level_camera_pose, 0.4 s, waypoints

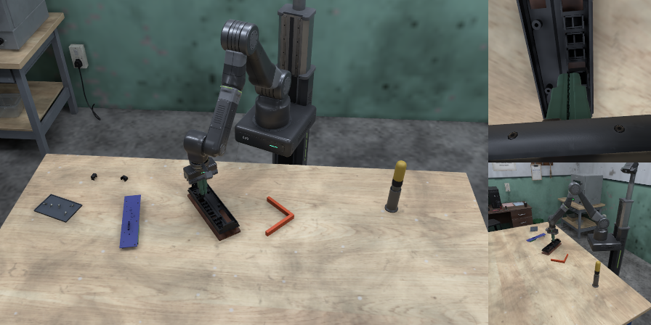R -168 1264 1376, 2 100 2, -87 3 -50, 1. Base. Camera 1344, -1 64 77, 100 2 0
R458816594502600502413503450001 B500500500

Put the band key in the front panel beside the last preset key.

R458817594502600502413503450000
